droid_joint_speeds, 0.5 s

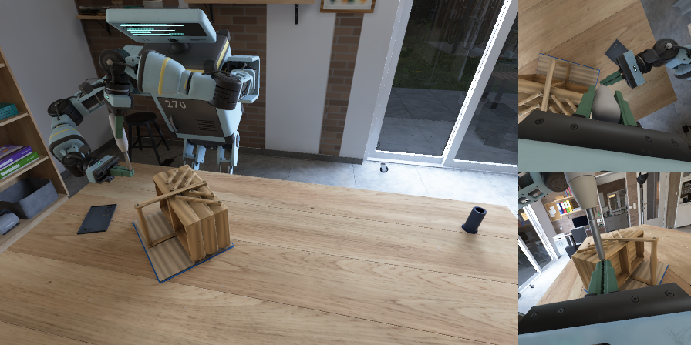R joints 89 42 -88 88 -4 43 69, 518 -43 947, 1 100 -3, 100 -1 1, 2. L joints 121 9 -74 84 87 -96 35, 522 -38 1103, 19 -16 -97, -65 -76 0, 33. Torso joints 427. Base. Camera 1211 565 1468, -82 -18 -54, -21 98 0

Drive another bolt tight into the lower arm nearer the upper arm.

[-0.01, -0.01, 0.00, -0.01, 0.01, 0.00, 0.00, 0.96, -0.03, 0.01, -0.01, 0.03, -0.02, 0.02, 0.01, 1.00, 0.000, 0.000, 0.000, 0.000]
